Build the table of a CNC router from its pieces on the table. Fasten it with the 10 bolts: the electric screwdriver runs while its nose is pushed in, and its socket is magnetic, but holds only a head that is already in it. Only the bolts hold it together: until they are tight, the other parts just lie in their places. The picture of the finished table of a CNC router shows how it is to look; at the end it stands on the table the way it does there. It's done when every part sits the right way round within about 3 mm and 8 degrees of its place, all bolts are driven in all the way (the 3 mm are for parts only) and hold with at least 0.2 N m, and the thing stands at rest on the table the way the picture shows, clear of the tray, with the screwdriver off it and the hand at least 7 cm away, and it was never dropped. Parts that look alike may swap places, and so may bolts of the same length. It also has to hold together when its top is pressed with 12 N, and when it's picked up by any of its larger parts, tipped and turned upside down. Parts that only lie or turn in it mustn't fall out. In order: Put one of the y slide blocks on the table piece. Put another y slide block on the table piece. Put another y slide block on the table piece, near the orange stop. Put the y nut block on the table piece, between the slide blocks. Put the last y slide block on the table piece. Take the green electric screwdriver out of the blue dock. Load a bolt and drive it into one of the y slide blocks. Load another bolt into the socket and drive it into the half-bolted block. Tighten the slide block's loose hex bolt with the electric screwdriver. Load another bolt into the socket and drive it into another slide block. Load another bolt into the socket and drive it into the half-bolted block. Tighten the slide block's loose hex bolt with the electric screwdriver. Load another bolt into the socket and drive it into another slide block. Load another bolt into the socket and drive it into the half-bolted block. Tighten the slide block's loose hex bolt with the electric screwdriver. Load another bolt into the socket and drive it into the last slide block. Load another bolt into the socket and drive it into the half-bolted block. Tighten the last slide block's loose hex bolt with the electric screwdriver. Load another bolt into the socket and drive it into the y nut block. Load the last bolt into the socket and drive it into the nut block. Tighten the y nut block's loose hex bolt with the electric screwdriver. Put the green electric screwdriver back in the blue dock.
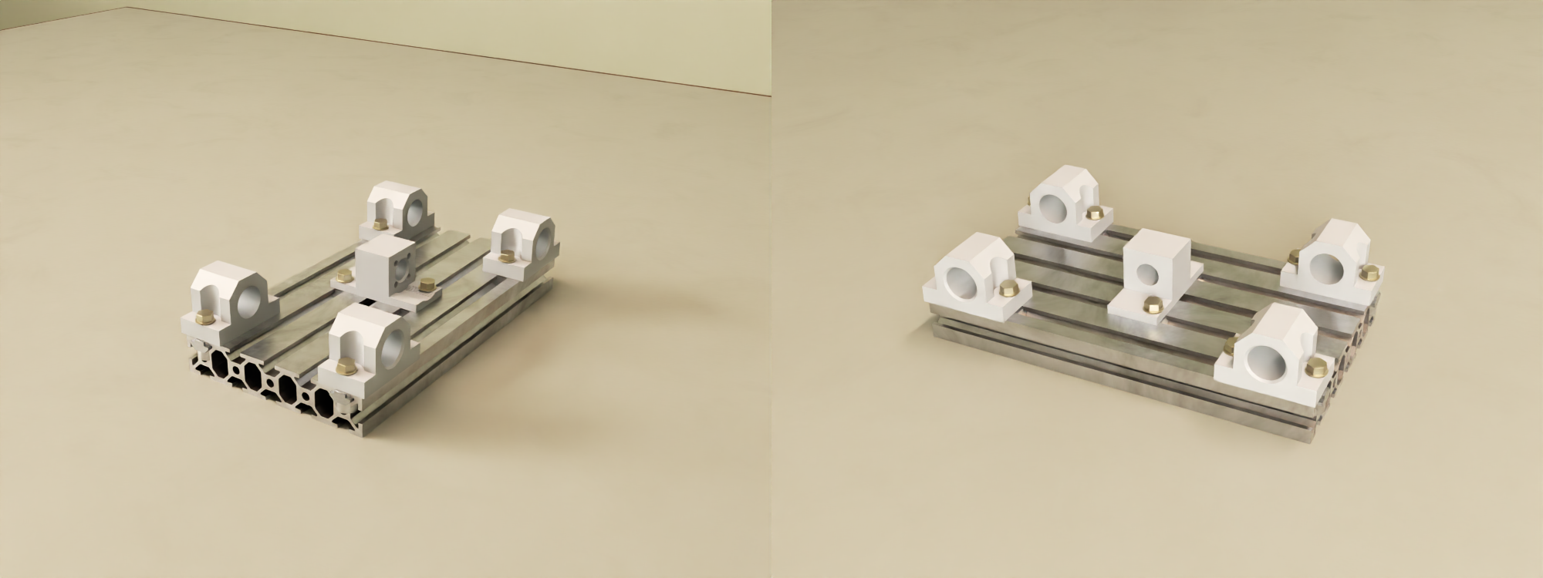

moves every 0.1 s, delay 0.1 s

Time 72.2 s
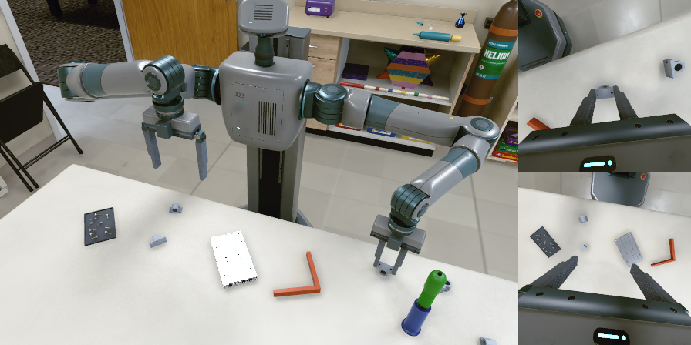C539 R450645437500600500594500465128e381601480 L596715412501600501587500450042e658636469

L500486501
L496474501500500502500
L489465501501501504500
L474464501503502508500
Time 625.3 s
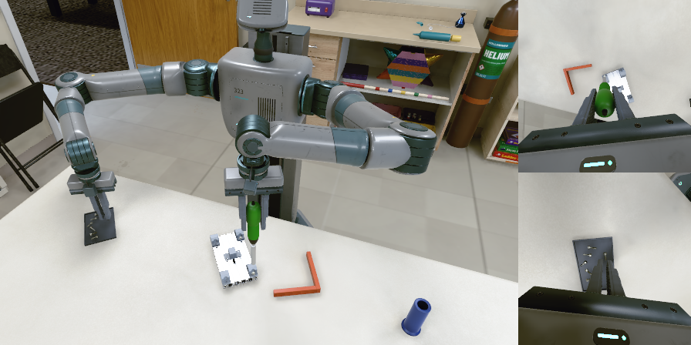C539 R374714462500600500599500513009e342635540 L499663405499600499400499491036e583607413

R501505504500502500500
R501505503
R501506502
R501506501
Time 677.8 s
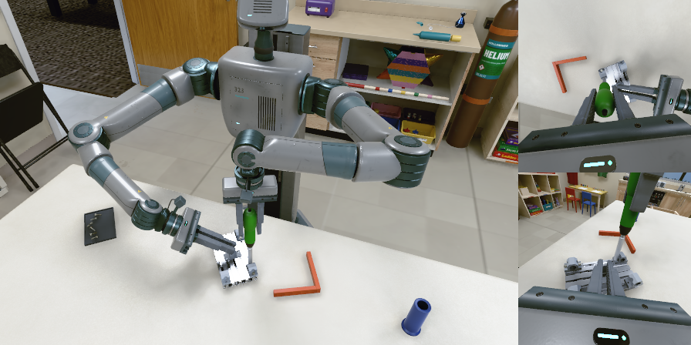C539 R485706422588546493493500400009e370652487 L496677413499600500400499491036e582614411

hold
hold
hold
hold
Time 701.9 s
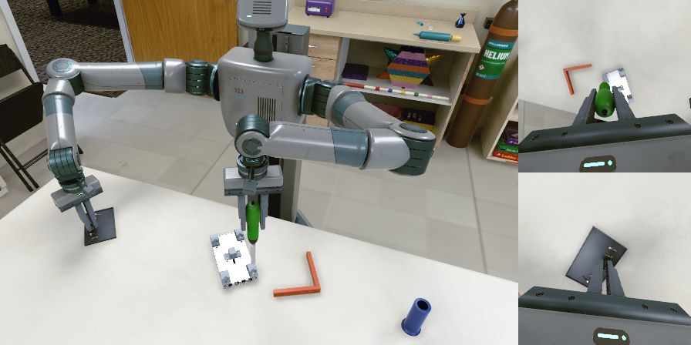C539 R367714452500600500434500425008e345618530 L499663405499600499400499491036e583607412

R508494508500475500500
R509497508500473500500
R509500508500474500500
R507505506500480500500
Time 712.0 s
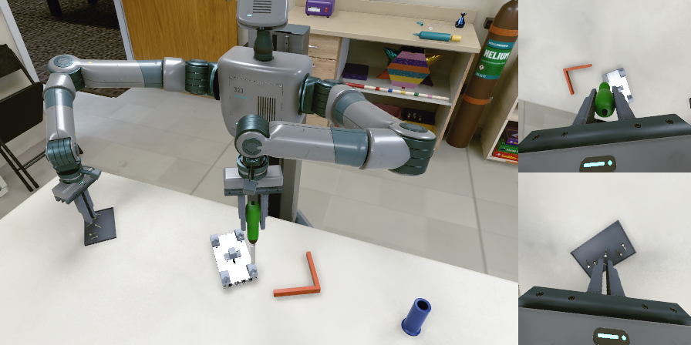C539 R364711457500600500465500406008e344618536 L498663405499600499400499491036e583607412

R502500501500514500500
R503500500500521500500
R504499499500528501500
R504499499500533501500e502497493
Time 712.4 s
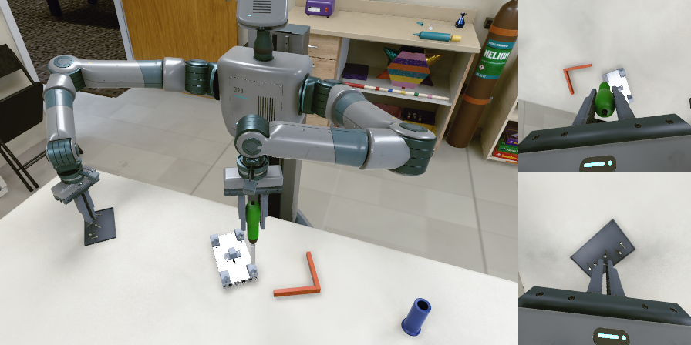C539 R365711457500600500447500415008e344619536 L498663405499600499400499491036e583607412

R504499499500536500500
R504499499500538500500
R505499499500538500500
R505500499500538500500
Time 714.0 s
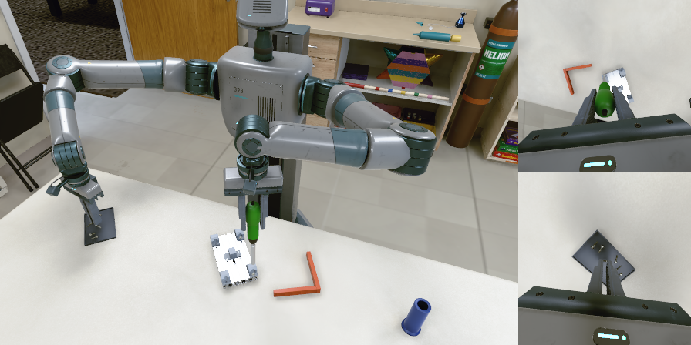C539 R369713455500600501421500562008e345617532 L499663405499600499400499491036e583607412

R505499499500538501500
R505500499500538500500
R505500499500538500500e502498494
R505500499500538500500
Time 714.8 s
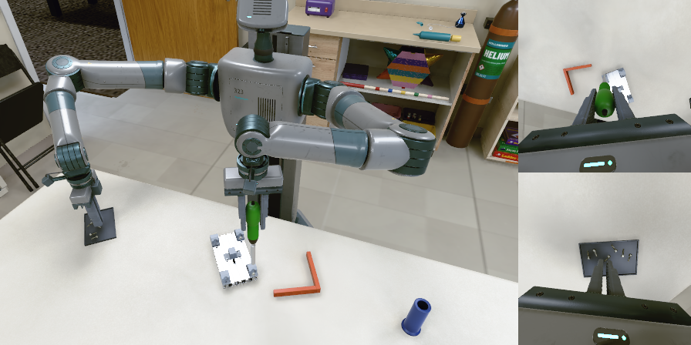C539 R372713453501600501500499600008e346616530 L498663405499600499400499491036e583607412

R505499500500535501500e502497494
R504499500500530500500
R503499500500523500500
R503499500500515500500
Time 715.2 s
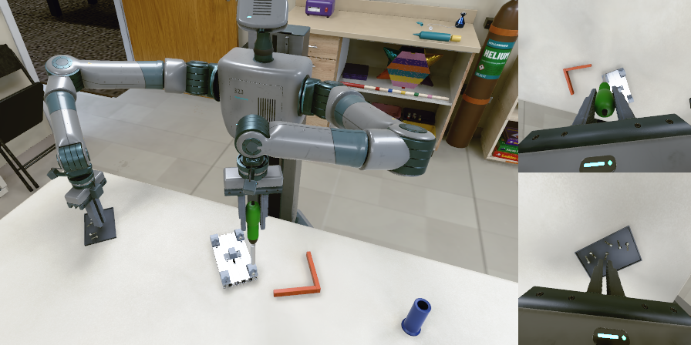C539 R373713453500600501529499596008e346616529 L499663405499600499400499491036e583607413

R502499500500509500500
hold
hold
hold
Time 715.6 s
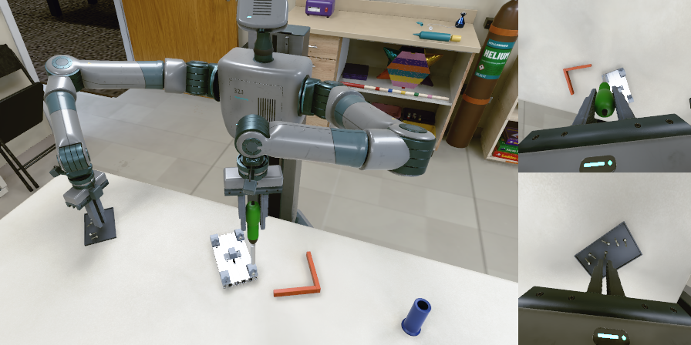C539 R373713453501600501537499593008e346616528 L499663405499600499400499491036e583607413

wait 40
R501499501
R500500502
R499501502
R498502502
R498503502
R497503502500501500500
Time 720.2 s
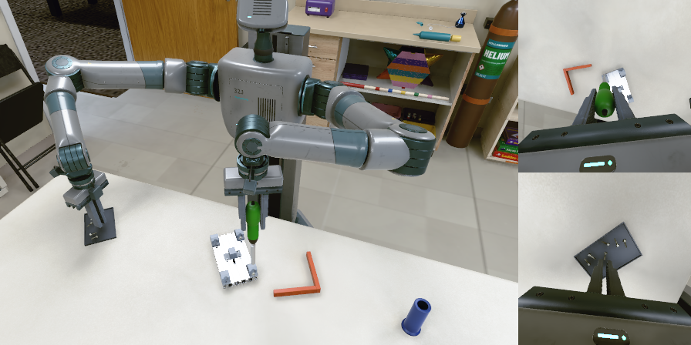C539 R372714453501600501536499593008e346616529 L499663405499600499400499491036e583607412

R497504502
R498504501
R499505501
R499505501
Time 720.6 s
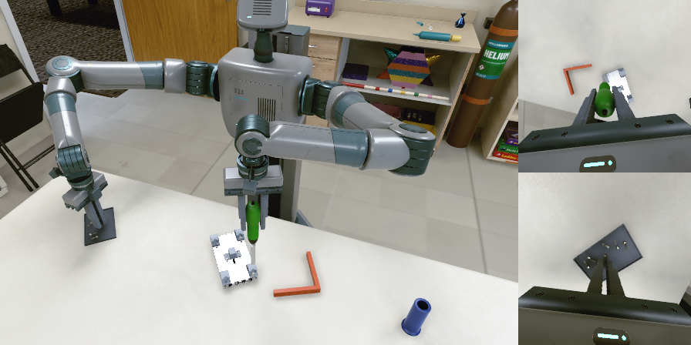C539 R371716454501600501537499593008e346617529 L498663405499600499400499491036e583607412

R500505501
R500505501
R501505501
R501504501
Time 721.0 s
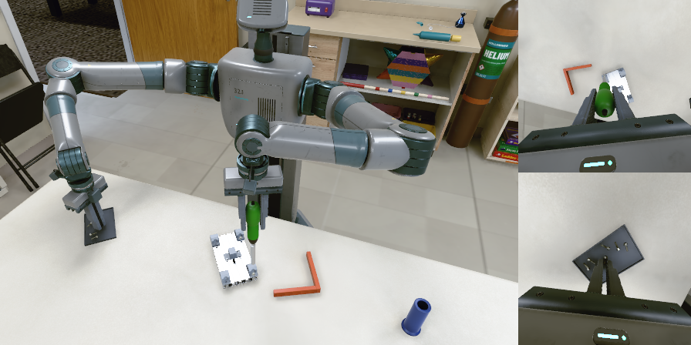C539 R371718454501600501537499593008e346618529 L499663405499600499400499491036e583607412

hold
R500501501
hold
R501499501499500500491
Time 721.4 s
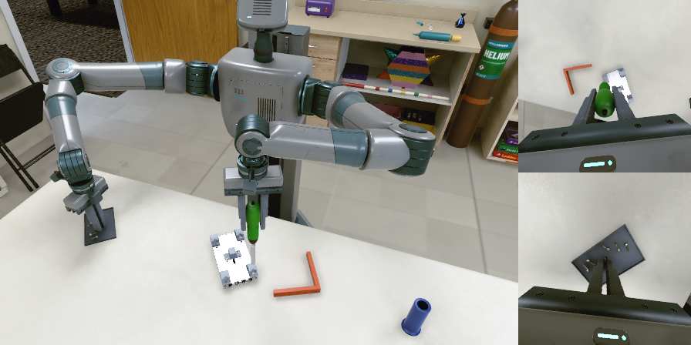C539 R371719454501600501537499593008e346619529 L499663405499600499400499491036e583607412

hold
hold
hold
hold
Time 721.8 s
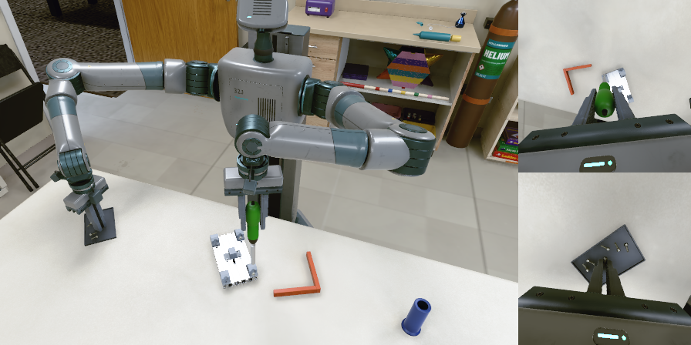C539 R371719454501600500537500593008e345619529 L498663405499600499400499491036e583607412

hold
hold
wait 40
R501496501
R501490501
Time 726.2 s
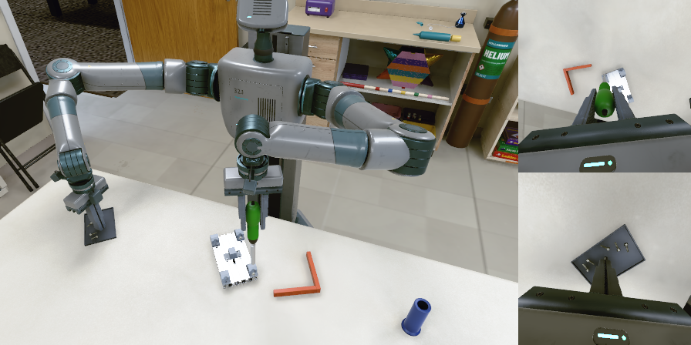C539 R371719454501600500537500593003e345619529 L499663405499600499400499491036e583607412

R502482501500499500500
R504473501499496499500e500489503
R509470500498490497500
R517476499496483493500
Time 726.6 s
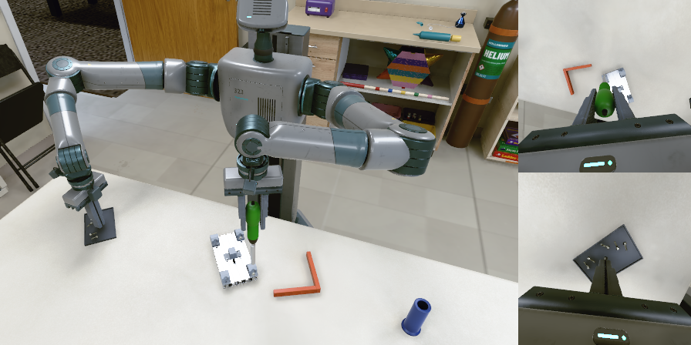C539 R372712454502600499533500594003e345616531 L498663405499600499400499491036e583607412

R525485498494476491500
R529493496492471489500
R532496495490468488500
R532498496488467488500
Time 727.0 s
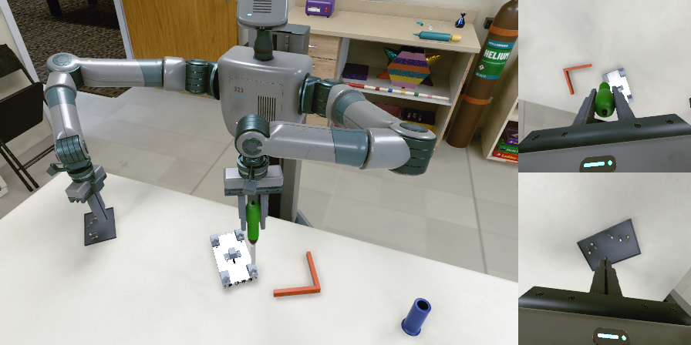C539 R380708453514599494505505600003e344617534 L499663405499600499400499491036e583607412

R533499496486467489500
R533498496485467489500
R534498496484467490500e498512507
R534497496482467491500
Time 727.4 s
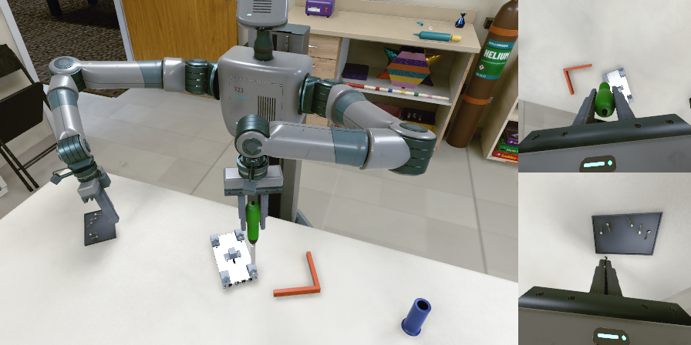C539 R391708451529595487471522593003e343621538 L499663405499600499400499491036e583607412

R534497497481468491500
R534497497480469492500
R534497496479470492500
R534497496477470493500
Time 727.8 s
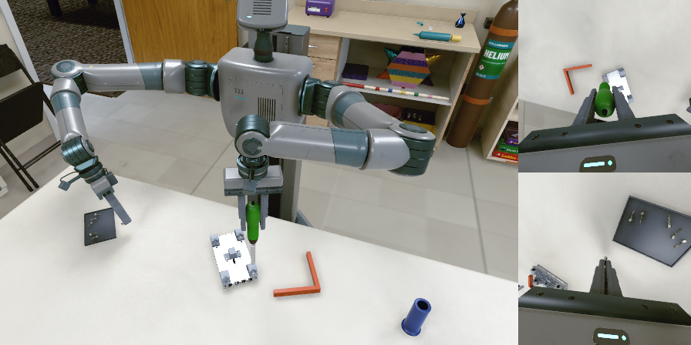C539 R401708450543588480444543571003e342626540 L498663405499600499400499491036e583607412

R534497496476471493500
R533496497475472494500
R532497497474473494500e499517504
R532497497473474495500 Le499498500
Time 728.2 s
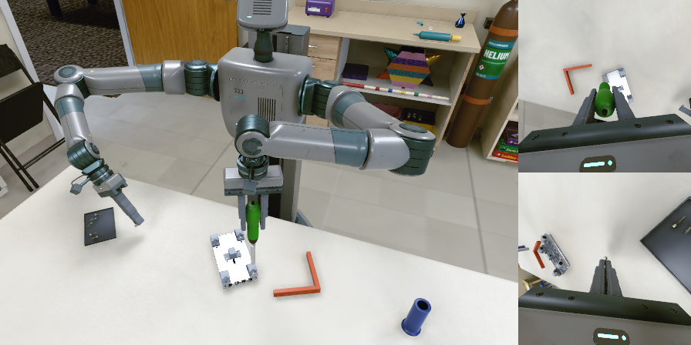C539 R412707449556578474431562537003e342631542 L499663405499600499400499491036e583608412

R532497497471475495500
R532496497470476496500
R532497497470477497500 L500498503
R532496497469478497500 L495497507
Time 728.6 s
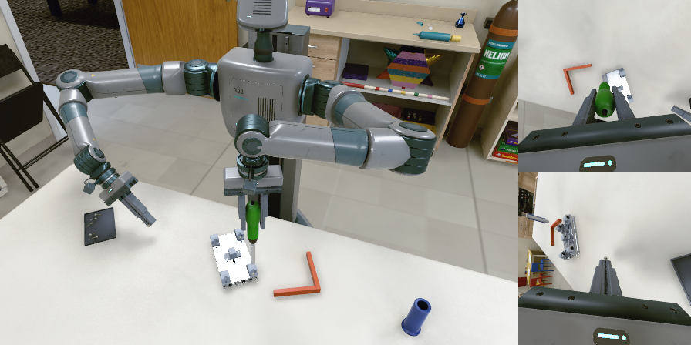C539 R421707448567568469429570501003e342637543 L498663405499600499400499491036e583607413

R532496497468479497500 L487495513
R531496497467480498500 L476493522
R531496497466481498500 L466490531
R531496497465483499500 L457488539
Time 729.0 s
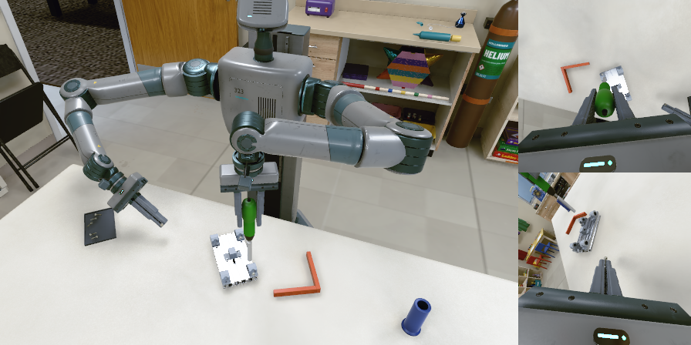C539 R431706446576554464435565461003e343646544 L494662409500600499400499491036e577605412

R531496497465484499500 L452487542
R531495497464486499500 L450487543e446484501
R531495497464487499500 L450488543
R531495498464489499500 L451487543
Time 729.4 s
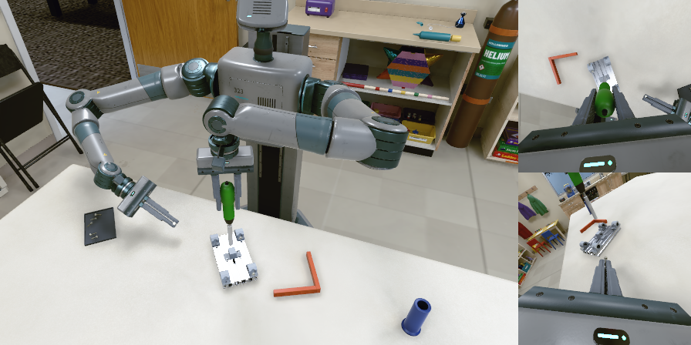C539 R442704445584536461448541425003e346658544 L476658424500600499400500491036e560600412

R529495498465491500500 L451487543
R527495498468493500500 L451486543
R522496498472494500500 L453489541e446487514
R517497499479496500500 L459497535
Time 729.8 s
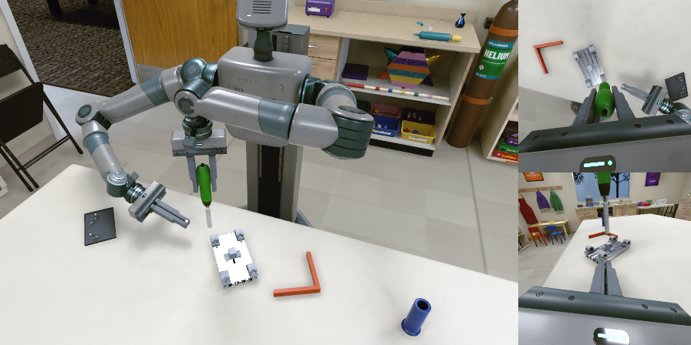C539 R450703444588521458455511411003e350671545 L460654437500600499400500491036e542595415

R512498500486498500500 L469506527
L481512517
L492514510
hold
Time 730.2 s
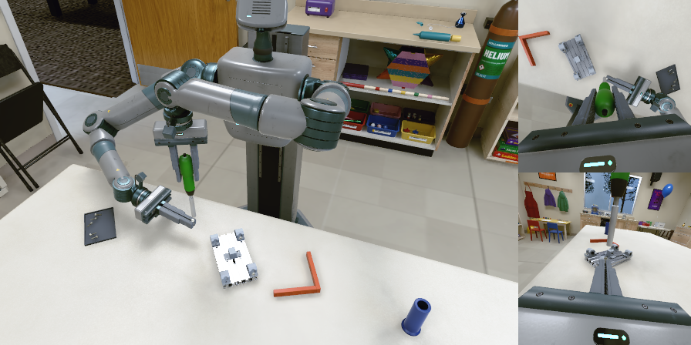C539 R453703444589516458457501410003e352677546 L452657444500600499400500491036e533596417

hold
hold
L501499501
hold
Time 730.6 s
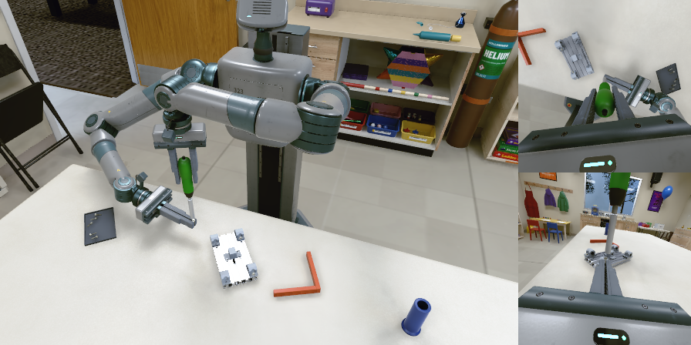C539 R453703444589516458457500410003e352677546 L452659444499600499400499491036e533597417

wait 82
L502499501
L503501501
L504505502
R501498500 L503507501
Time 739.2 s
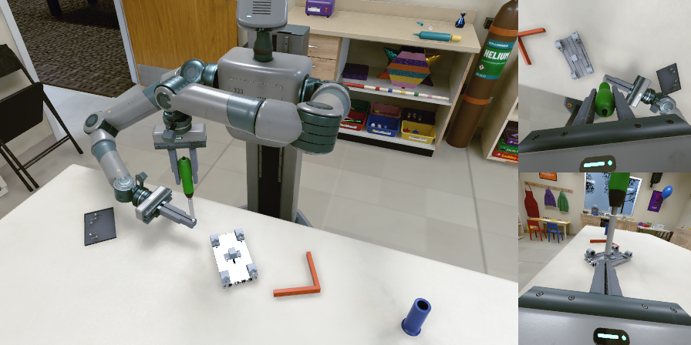C539 R453703444589516458457501410003e352677546 L452660444499600499400499491036e533597417

L502509501
L501510501
R501499501 L501511501
hold
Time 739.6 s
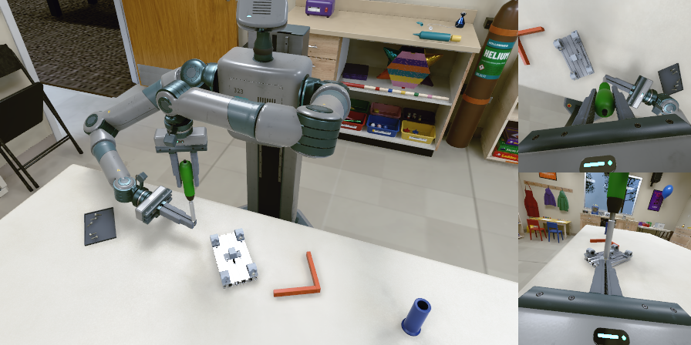C539 R453704444589517458457501410002e352676546 L452663444499600499400499491036e533599416

hold
L501503502
L501502502
hold
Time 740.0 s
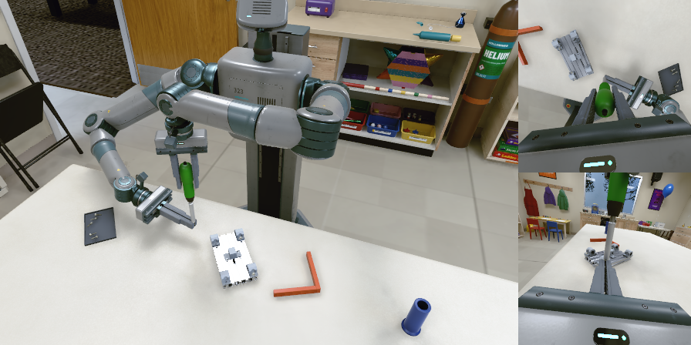C539 R453703444589517458457500410003e352676546 L452664444499600499400499491036e533599416

L500501502
L500499502
L500498501
L501498501
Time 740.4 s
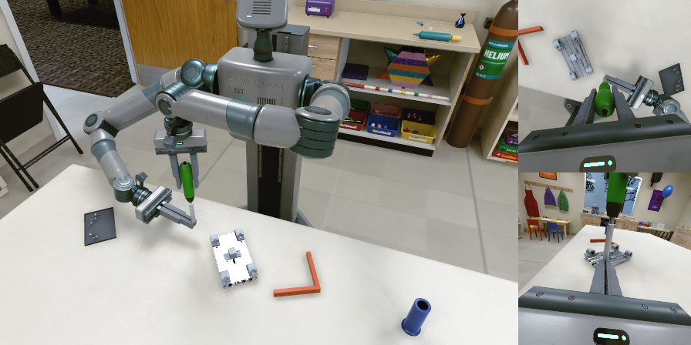C539 R453703444589517458457500410003e352676546 L452663445500600499400500491036e532599416

L502498501
hold
hold
hold
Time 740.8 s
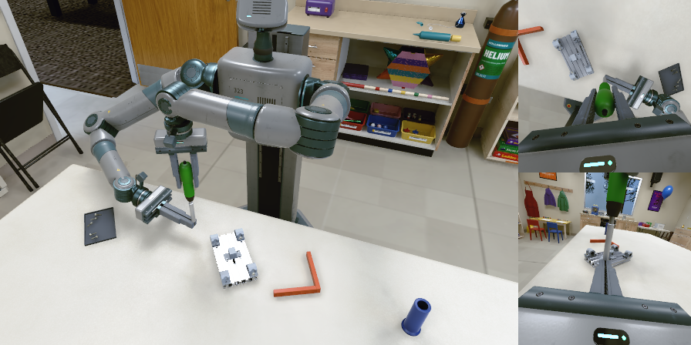C539 R453703444589516458457500410003e352677546 L452663445500600499400500491036e532599416

L501499501
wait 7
L501497501
hold
L501496501
L501496501
L501495501
R501499501 L501498501
hold
hold
hold
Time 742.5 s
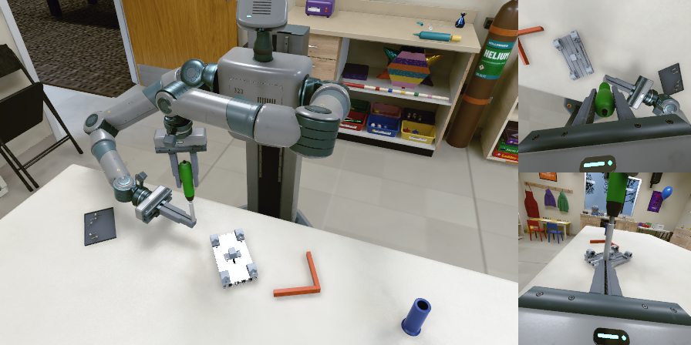C539 R453703444589516458457500410003e352677546 L452663445500600499400500491036e532599416

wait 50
R501499500500500500514
R501499500500500500513
hold
hold
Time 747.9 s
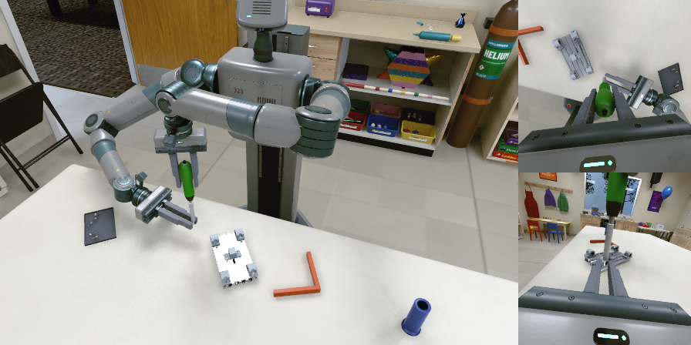C539 R453703444589516458457501410016e352677546 L452663445499600499400499491036e532599416

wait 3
L502494500
L502488500
L502480500
R502499501500500500494 L502473499
R504499499500500501500 L506476492
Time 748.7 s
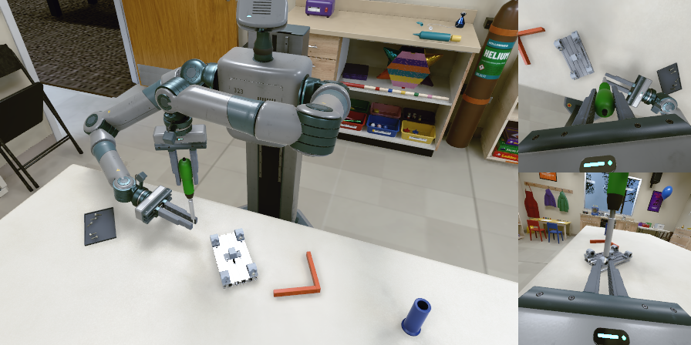C539 R453703444589516458457501410009e352677546 L452657444500600499400499491036e533597417

R508498497500499502500 L512484483
R516497490501498505500 L520495469
R525496483502496507500 L527502457
R534495477503494510500 L533507448
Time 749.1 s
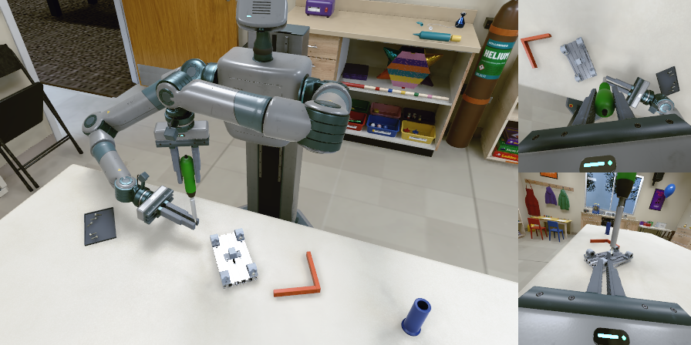C539 R458702441589521460459500409009e352675540 L458656434499600499400499491036e539597415

R540494473504493512500 L536509444
R544494471504493513500 L538510443e541515490
R545494471504492514500 L539510442
R544494471504492513500 L538509443
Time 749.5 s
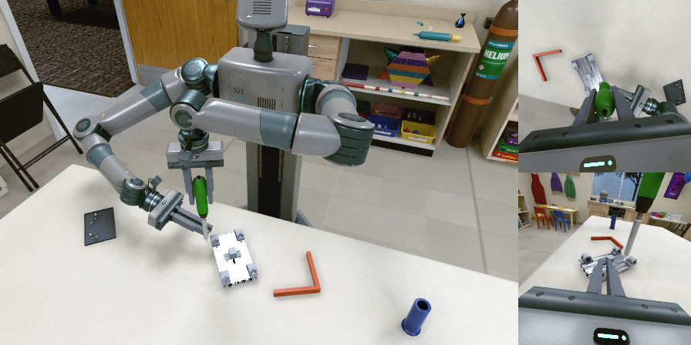C539 R470701432589532468466499406009e355666518 L468659418499600500400499491036e553602412

R541494471505492513500e525462426 L537509444
R536496475504493511500 L532514452
R529500480503494509500 L525520463
R520508488502496506500 L515522477
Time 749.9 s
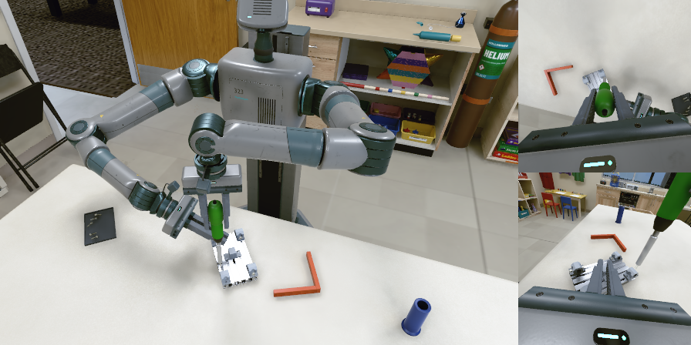C539 R482700424587544477474500403009e362657498 L478664402499600500400499491036e562607410

R511515494 L508521489
R505518498 L503516497
R502515500
R501510501
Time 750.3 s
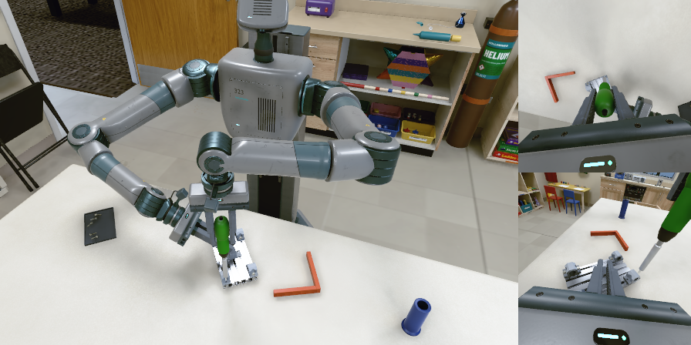C539 R484705422586547479476500403009e366658494 L480670399499600499400499491036e564611410

hold
hold
hold
R501502501
hold
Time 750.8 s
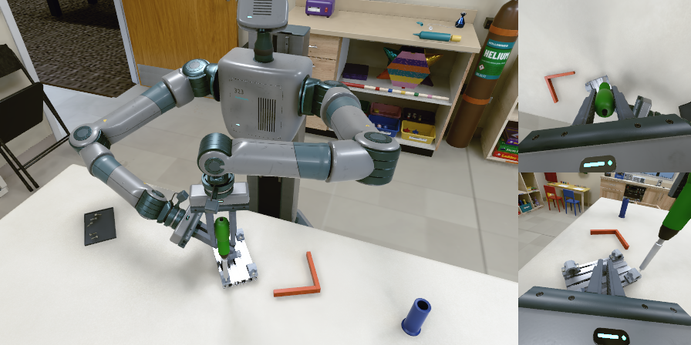C539 R484706422586546479476500403009e366659494 L480670399499600499400499491036e565611409

hold
hold
hold
hold
hold
hold
R501503502
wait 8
R500504502
hold
hold
hold
hold
hold
hold
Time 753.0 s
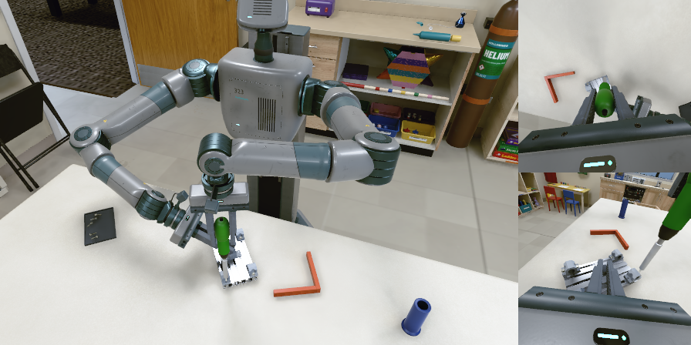C539 R484706422586546479476500403009e366660494 L480670399499600499400499491036e564611409

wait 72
L500499501
L500499502
L500501502e499499500
L500502502
L501503501
L500505501
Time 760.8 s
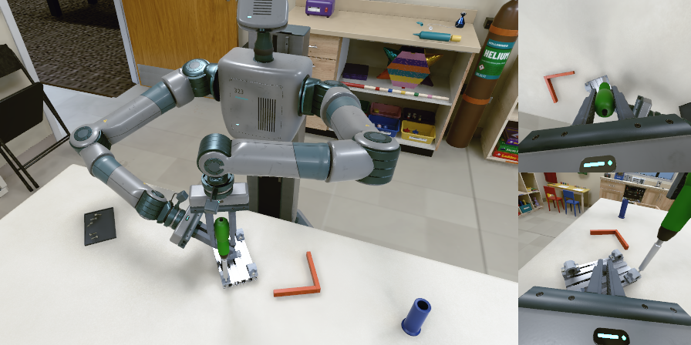C539 R484706422586546479476500403009e366660494 L480671399499600499400499491036e564611409

L501506500
L500506500
hold
hold
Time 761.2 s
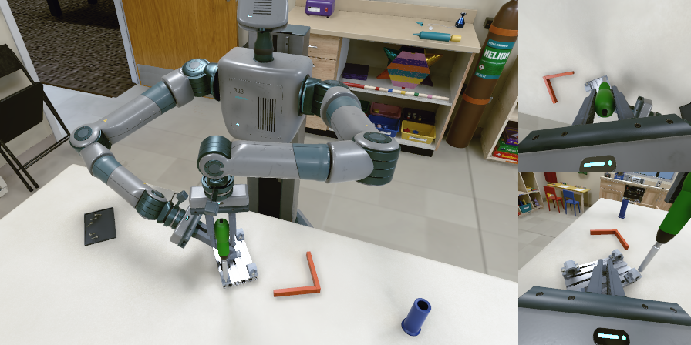C539 R484706422586546479476500403009e366660494 L480672399499600499400499491036e564612409

hold
hold
L501499500
hold
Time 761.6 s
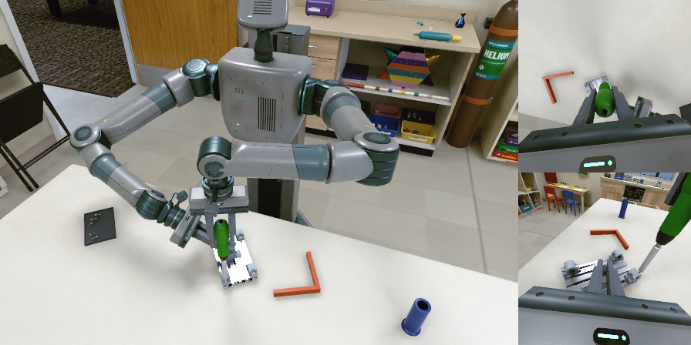C539 R484706422586546479476500403009e366660494 L479672399499600499400499491036e564612409

hold
hold
hold
hold
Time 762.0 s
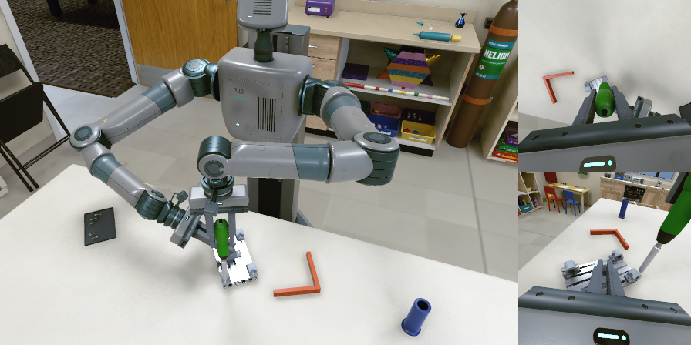C539 R484706422586546479476500403009e366660494 L479672399499600499400499491036e564611409

L501501501
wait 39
L502500501
L502499501
L502498501
L502497501
L501496501
